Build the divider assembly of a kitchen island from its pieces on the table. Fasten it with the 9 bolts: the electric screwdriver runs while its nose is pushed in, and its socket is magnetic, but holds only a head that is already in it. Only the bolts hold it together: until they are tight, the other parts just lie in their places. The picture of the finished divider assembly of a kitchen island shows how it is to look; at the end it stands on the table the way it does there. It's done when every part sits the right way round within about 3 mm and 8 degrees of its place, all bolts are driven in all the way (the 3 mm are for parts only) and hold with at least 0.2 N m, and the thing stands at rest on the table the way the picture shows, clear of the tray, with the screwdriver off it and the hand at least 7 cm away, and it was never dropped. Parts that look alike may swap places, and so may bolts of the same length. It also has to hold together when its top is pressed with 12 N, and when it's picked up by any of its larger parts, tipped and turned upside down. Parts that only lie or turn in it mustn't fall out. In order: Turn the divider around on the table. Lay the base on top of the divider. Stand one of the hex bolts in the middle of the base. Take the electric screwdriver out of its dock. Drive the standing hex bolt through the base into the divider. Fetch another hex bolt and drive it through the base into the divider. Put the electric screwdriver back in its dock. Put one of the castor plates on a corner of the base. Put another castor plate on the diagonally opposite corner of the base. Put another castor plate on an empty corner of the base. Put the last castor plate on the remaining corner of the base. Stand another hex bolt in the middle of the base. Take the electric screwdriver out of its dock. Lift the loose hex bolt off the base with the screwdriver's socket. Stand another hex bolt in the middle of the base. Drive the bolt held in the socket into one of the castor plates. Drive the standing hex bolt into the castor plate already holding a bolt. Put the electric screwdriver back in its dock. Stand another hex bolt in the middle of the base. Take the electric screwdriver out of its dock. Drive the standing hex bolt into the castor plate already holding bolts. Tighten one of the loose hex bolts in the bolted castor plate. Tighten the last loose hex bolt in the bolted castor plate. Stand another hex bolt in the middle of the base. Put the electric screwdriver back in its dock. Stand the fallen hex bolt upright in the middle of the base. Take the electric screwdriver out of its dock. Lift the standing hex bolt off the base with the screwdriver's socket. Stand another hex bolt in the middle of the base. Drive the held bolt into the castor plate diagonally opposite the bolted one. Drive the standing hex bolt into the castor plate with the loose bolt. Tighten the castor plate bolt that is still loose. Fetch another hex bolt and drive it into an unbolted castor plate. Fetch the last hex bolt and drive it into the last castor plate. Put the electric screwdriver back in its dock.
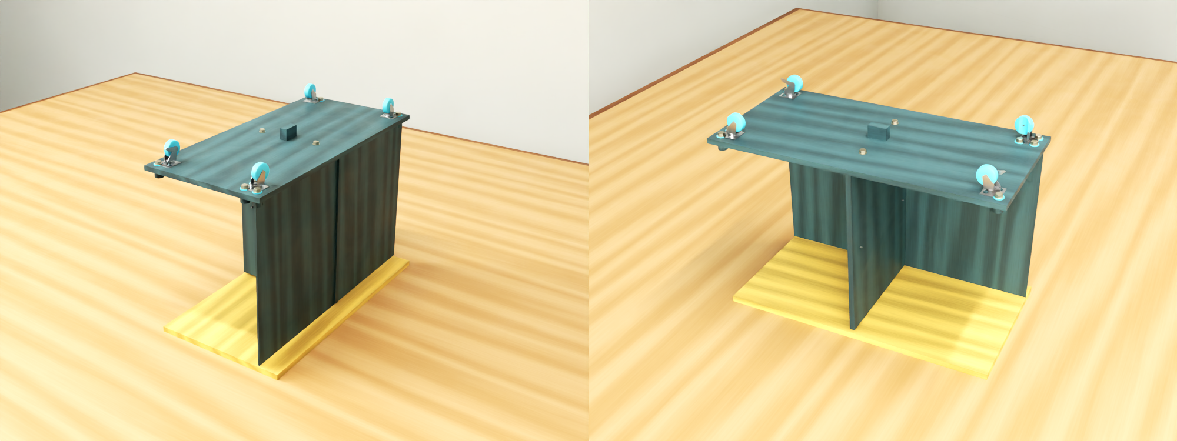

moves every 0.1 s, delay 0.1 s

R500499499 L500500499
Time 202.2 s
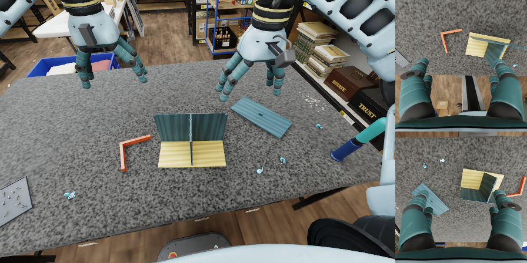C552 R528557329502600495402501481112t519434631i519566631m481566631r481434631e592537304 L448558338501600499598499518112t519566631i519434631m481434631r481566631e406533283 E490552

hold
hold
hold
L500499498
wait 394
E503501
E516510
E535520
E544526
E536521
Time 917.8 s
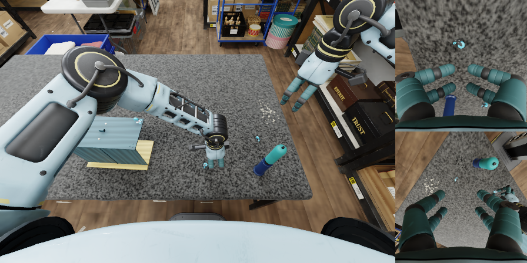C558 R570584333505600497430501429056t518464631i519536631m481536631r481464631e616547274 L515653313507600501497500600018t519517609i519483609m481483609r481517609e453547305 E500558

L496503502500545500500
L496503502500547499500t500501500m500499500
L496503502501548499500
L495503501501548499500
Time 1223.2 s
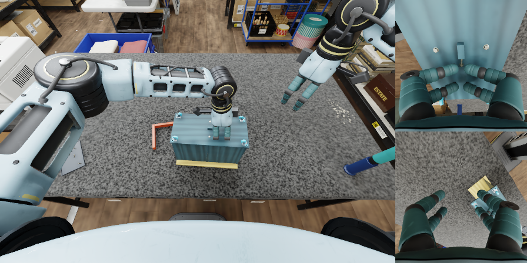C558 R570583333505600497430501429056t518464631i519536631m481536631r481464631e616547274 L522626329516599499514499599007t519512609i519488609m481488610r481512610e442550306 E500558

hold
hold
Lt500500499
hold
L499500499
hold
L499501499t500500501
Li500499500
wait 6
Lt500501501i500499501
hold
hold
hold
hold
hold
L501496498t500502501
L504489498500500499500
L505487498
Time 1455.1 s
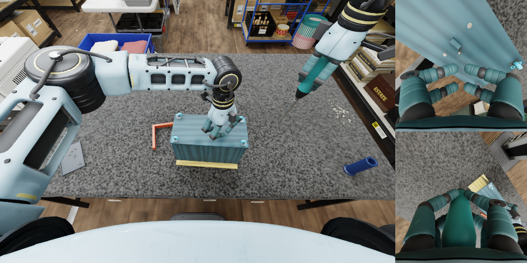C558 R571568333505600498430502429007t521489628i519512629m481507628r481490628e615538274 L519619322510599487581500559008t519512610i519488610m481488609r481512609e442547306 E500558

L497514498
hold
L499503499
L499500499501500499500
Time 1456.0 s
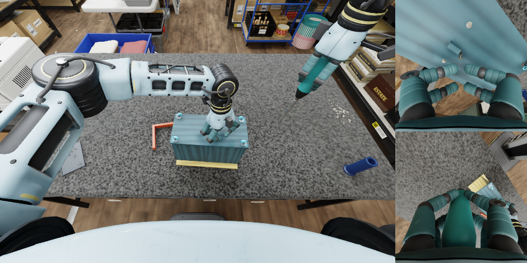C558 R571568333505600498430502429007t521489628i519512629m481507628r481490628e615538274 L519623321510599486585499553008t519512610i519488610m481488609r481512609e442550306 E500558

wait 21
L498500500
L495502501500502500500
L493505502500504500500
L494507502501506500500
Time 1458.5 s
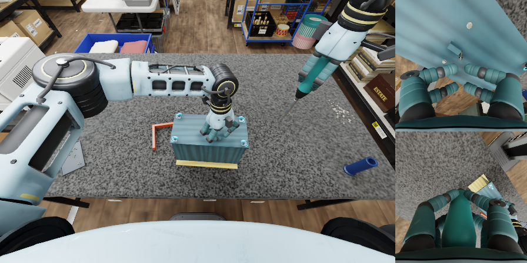C558 R571568333505600498430502429007t521489628i519512629m481507628r481490628e615538274 L518623321509599486585500553008t519512610i519488610m481488609r481512609e442550306 E500558

L496508501501507499500
L498507500501507499500
L499506499500506499500
L499503498500504500500
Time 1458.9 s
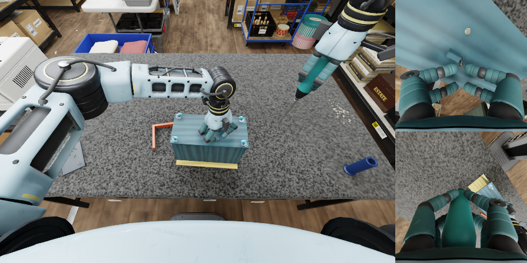C558 R571568333505600498430502429007t521489628i519512629m481507628r481490628e615538274 L517626322509599486589499546008t519512610i519488610m481488609r481512609e441552306 E500558

hold
L499501498
hold
Li500499500
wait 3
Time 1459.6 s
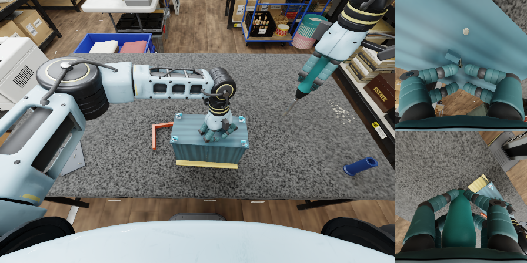C558 R571568333505600498430502429007t521489628i519512629m481507628r481490628e615538274 L517626322508599486590499544007t519512609i519488609m481488609r481512609e442552306 E500558

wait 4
Lt500501501
L499497497i500500501
L500491495
L501488494
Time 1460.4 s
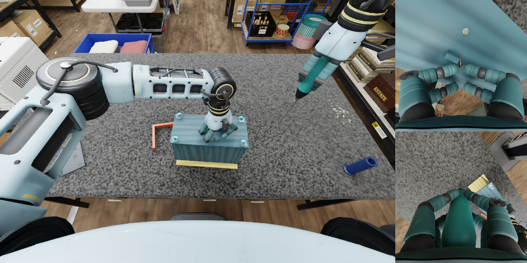C558 R571568333505600498430502429007t521489628i519512629m481507628r481490628e615538274 L517626322508599486590499544008t519512609i519488609m481488609r481512609e442552306 E500558

L500490495
hold
hold
hold
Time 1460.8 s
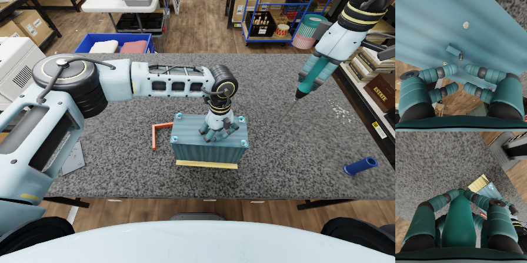C558 R571568333505600498430502429007t521489628i519512629m481507628r481490628e615538274 L518624321508599486590499544008t519512610i519488610m481488609r481512609e441551306 E500558

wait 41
L499500499501500498500
L499502500503499495500
L498503501504498492500
L497505502505497490500
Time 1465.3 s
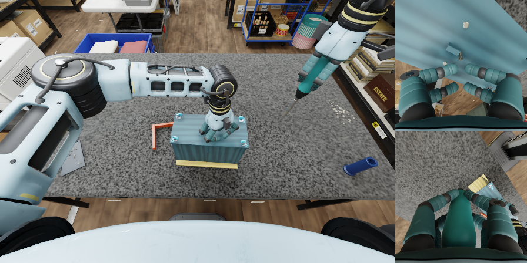C558 R571568333505600498430502429007t521489628i519512629m481507628r481490628e615538274 L518624321510599486590497544008t519512610i519488610m481488609r481512609e440551306 E500558

L497505502504497490500
L498503501503498493500
hold
L499500499
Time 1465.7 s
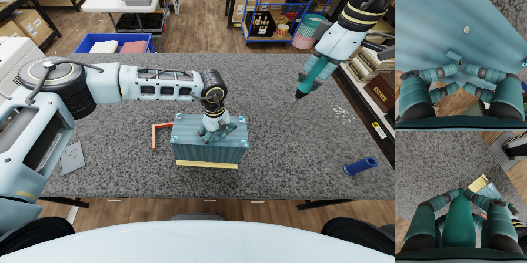C558 R571568333505600498430502429007t521489628i519512629m481507628r481490628e615538274 L518625322520598491588486546008t519512610i519488610m481488609r481512609e435552306 E500558

hold
hold
hold
hold
hold
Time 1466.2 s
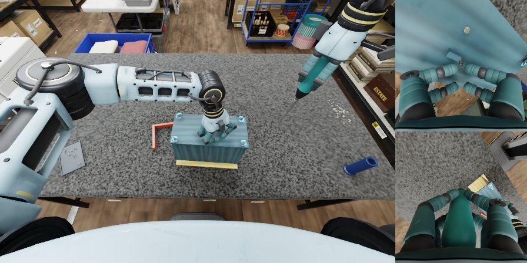C558 R571568333505600498430502429007t521489628i519512629m481507628r481490628e615538274 L518625322521597492587485546008t519512610i519488610m481488609r481512609e434552306 E500558

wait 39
L498499499
hold
L497499499
hold
hold
hold
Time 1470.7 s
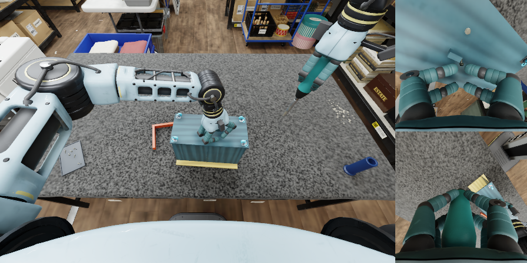C558 R571568333505600498430502429007t521489628i519512629m481507628r481490628e615538274 L517625322521597492587485546008t519512610i519488610m481488609r481512609e433552306 E500558

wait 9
L500499499
hold
hold
hold
hold
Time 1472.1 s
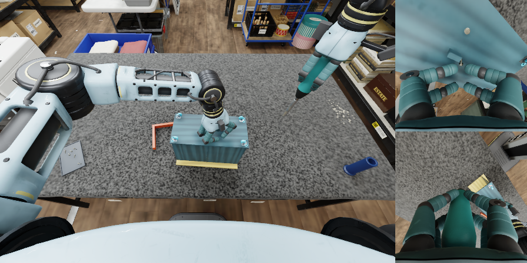C558 R571568333505600498430502429007t521489628i519512629m481507628r481490628e615538274 L518625322521597492587485546008t519512610i519488610m481488609r481512609e434552306 E500558

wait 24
Lt500494500i500506500m500505500r500495500
hold
Lm500505500r500495500
Lt500496500i500505500m500505500r500495500
Lt500498498i500503498m500502498r500498498
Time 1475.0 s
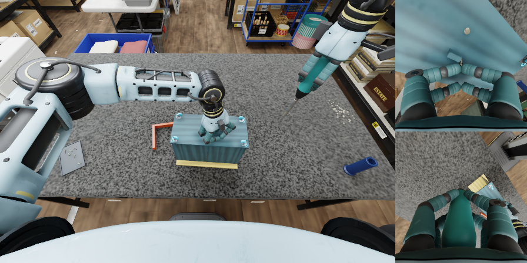C558 R571568333505600498430502429007t521489628i519512629m481507628r481490628e615538274 L518625322521597492587485546000t519507610i519493610m481492609r481508609e434552306 E500558

Lt500497498i500503497m500503498r500497498
Lm500502498
hold
hold
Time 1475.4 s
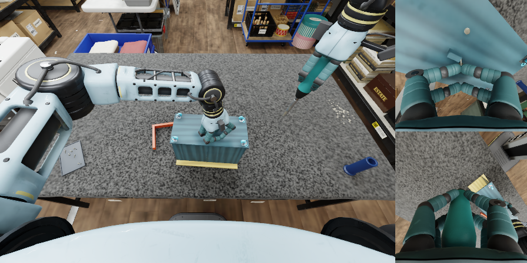C558 R571568333505600498430502429007t521489628i519512629m481507628r481490628e615538274 L518625322521597492587485546000t519506609i519493610m481493609r481507609e434552306 E500558

Lt500498499
hold
hold
hold
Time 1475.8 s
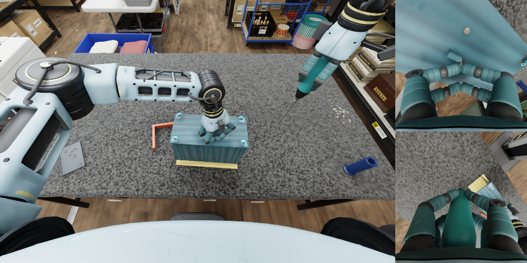C558 R571568333505600498430502429007t521489628i519512629m481507628r481490628e615538274 L518625322521597492587485546000t519506610i519493609m481493609r481506609e434552306 E500558

hold
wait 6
Lt500498498
hold
Li500503498
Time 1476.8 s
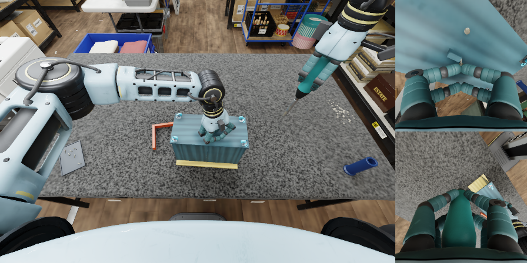C558 R571568333505600498430502429007t521489628i519512629m481507628r481490628e615538274 L518625322521597492587485546000t519506610i519493609m481493609r481506609e434552306 E500558

hold
hold
hold
hold
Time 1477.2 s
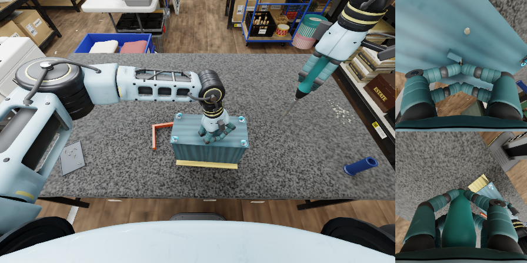C558 R571568333505600498430502429007t521489628i519512629m481507628r481490628e615538274 L518625322521597492587485546000t519506609i519493610m481493609r481506609e434552306 E500558

hold
hold
hold
Lt500498499
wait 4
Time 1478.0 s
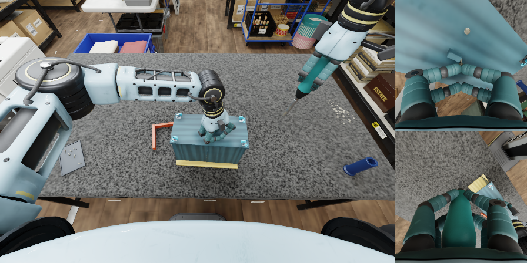C558 R571568333505600498430502429007t521489628i519512629m481507628r481490628e615538274 L518625322521597492587485546000t519506609i519493610m481493609r481506609e434552306 E500558

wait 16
Lt500499499m500501499r500499499
Li500501500
Lt500501500i500499500m500499500r500501500
Lt500504500i500496500m500496500r500504500
Lt500506500i500495500m500495500r500505500
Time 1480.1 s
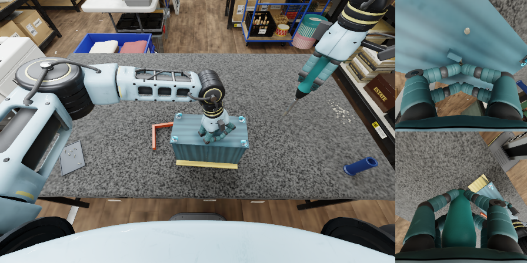C558 R571568333505600498430502429007t521489628i519512629m481507628r481490628e615538274 L518625322521597492587485546000t519506609i519493610m481493609r481507609e434552306 E500558

hold
hold
Li500499499
hold
hold
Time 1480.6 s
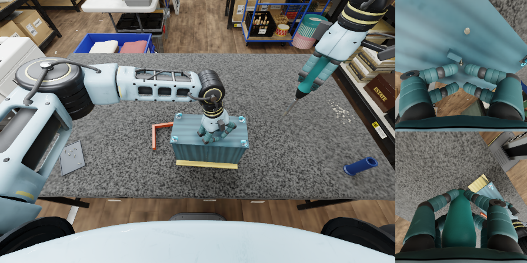C558 R571568333505600498430502429007t521489628i519512629m481507628r481490628e615538274 L518625322521597492587485546008t519512609i519488609m481488609r481512609e434552306 E500558

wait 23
Lt500495500i500505500m500505500r500495500
hold
Lt500495500r500495500
Lt500495500i500505500m500505500r500495500
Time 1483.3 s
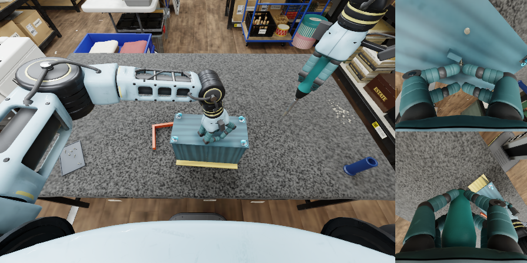C558 R571568333505600498430502429007t521489628i519512629m481507628r481490628e615538274 L518625322521597492587485546001t519508609i519491609m481492609r481508609e434552306 E500558

Lt500499499i500501499m500501499r500499499
Lt500498498i500503498m500503498r500497498
Lt500498498i500503498m500503498r500497498
hold
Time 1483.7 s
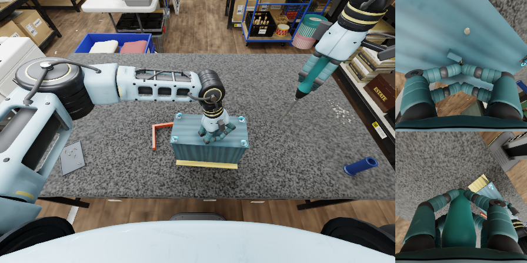C558 R571568333505600498430502429007t521489628i519512629m481507628r481490628e615538274 L518625322521597492587485546000t519506609i519493609m481493609r481507609e434552306 E500558

hold
hold
hold
hold
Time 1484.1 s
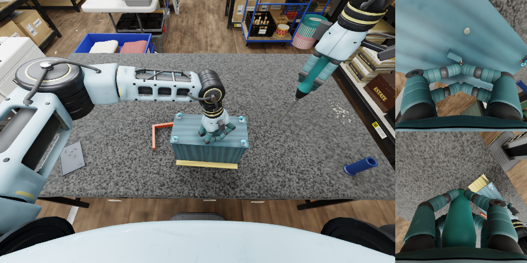C558 R571568333505600498430502429007t521489628i519512629m481507628r481490628e615538274 L518625322521597492587485546000t519506609i519493609m481494609r481506609e434552306 E500558

hold
hold
hold
hold
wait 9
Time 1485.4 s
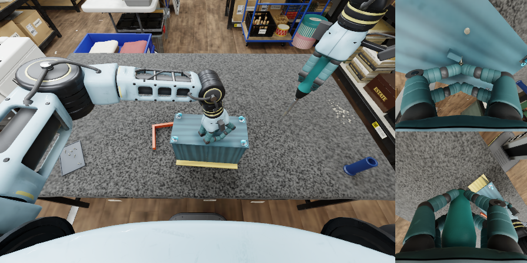C558 R571568333505600498430502429007t521489628i519512629m481507628r481490628e615538274 L518625322521597492587485546000t519506609i519493609m481494609r481506609e434552306 E500558

hold
hold
hold
hold
Lt500497499i500504498m500504498r500496498
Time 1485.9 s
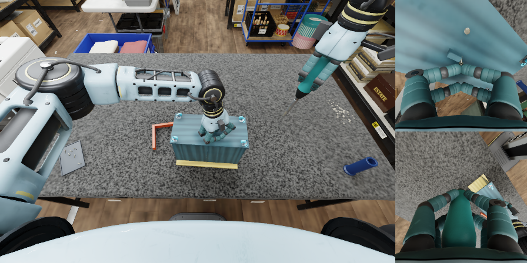C558 R571568333505600498430502429007t521489628i519512629m481507628r481490628e615538274 L518625322521597492587485546000t519506609i519493609m481494609r481506609e434552306 E500558

Lt500496497i500506496m500506496r500494496
Lt500497498i500505497r500495497
L499499498i500504497m500504497r500496497
L499497498
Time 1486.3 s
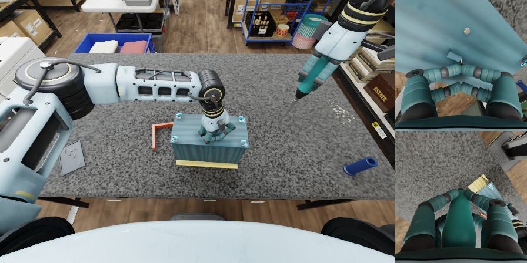C558 R571568333505600498430502429007t521489628i519512629m481507628r481490628e615538274 L518625322521597492587485546000t519506609i519494609m481494609r481506609e434552306 E500558

L499495498
L499492498
L500489495t500497498i500505497m500505497r500495497
L502486491m500506496r500495496
